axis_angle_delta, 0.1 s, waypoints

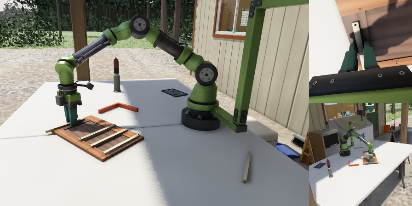R 529 -60 22, -1 0 -100, -59 81 0, 18. Camera 393 787 382, -22 -92 -33, -97 22 2

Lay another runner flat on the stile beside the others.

position: 0.0 0.0 0.0; rotation: -0.04 0.27 0.96 0.2
